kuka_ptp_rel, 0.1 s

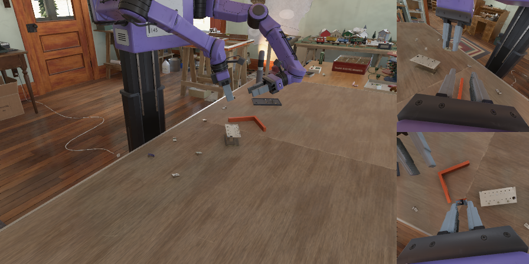R joints 98 10 61 100 -87 -53 -118, 443 81 148, 19 27 -94, 75 -66 -4, 23. L joints 85 38 43 60 35 -107 78, 461 214 144, -47 -82 -34, -87 49 0, 34. Torso joints 821. Base. Camera 1161 -746 524, -66 60 -45, 67 74 0

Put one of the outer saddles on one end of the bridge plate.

R: PTP_REL {A1 0.19, A2 -0.26, A3 -0.51, A4 -0.99, A5 0.96, A6 -0.21, A7 2.96}
R: GRIP(0.3)
L: PTP_REL {A1 0.13, A2 0.22, A3 -0.10, A4 0.17, A5 -0.04, A6 -0.06, A7 -0.05}
